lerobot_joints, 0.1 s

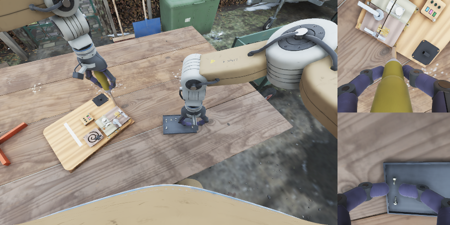R joints 91 -5 -121 75 -67 6 83, 389 -106 18, 0 -12 -99, 3 99 -12, 12, tips 0 -14 130, 0 14 130. L joints 101 21 -102 65 -84 11 33, 491 252 161, 2 -1 -100, 19 98 0, 22, tips 0 19 145, 0 -20 146. Torso joints 484. Base. Head 0 57. Camera 94 1 579, 54 0 -84, 0 -100 0
{"right_j1.pos": 90.6, "right_j2.pos": -4.6, "right_j3.pos": -120.9, "right_j4.pos": 75.0, "right_j5.pos": -66.6, "right_j6.pos": 5.6, "right_j7.pos": 83.0, "right_grip.pos": 9, "right_thumb_x.pos": 0.0, "right_thumb_y.pos": -14.3, "right_thumb_z.pos": 129.9, "right_index_x.pos": 0.0, "right_index_y.pos": 14.2, "right_index_z.pos": 130.2, "left_j1.pos": 100.9, "left_j2.pos": 20.8, "left_j3.pos": -102.5, "left_j4.pos": 65.1, "left_j5.pos": -83.9, "left_j6.pos": 10.8, "left_j7.pos": 33.2, "left_grip.pos": 17, "left_thumb_x.pos": 0.0, "left_thumb_y.pos": 18.7, "left_thumb_z.pos": 145.1, "left_index_x.pos": 0.0, "left_index_y.pos": -19.5, "left_index_z.pos": 146.3, "t1.pos": 483.8, "forward.pos": 0.0, "left.pos": 0.0, "turn_left.pos": 0.0, "pan.pos": -0.1, "tilt.pos": 57.0}

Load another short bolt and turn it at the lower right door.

{"right_j1.pos": 90.6, "right_j2.pos": -4.6, "right_j3.pos": -120.9, "right_j4.pos": 75.0, "right_j5.pos": -66.6, "right_j6.pos": 5.6, "right_j7.pos": 83.0, "right_grip.pos": 9, "right_thumb_x.pos": 0.0, "right_thumb_y.pos": -14.3, "right_thumb_z.pos": 129.9, "right_index_x.pos": 0.0, "right_index_y.pos": 14.3, "right_index_z.pos": 130.1, "left_j1.pos": 100.8, "left_j2.pos": 21.1, "left_j3.pos": -102.5, "left_j4.pos": 65.1, "left_j5.pos": -83.9, "left_j6.pos": 10.8, "left_j7.pos": 33.1, "left_grip.pos": 5, "left_thumb_x.pos": 0.0, "left_thumb_y.pos": -10.3, "left_thumb_z.pos": 130.1, "left_index_x.pos": 0.0, "left_index_y.pos": 23.9, "left_index_z.pos": 119.6, "t1.pos": 483.8, "forward.pos": 0.1, "left.pos": -0.1, "turn_left.pos": 0.0, "pan.pos": -0.1, "tilt.pos": 57.0}
